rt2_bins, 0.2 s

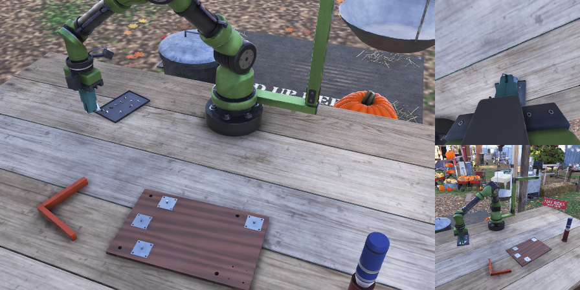R 170 -376 828, 0 -1 -100, -20 -98 1, 4. Camera 966 331 1502, -72 -29 -64, -36 93 -1

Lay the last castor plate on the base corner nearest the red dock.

0 144 157 128 129 129 117 255
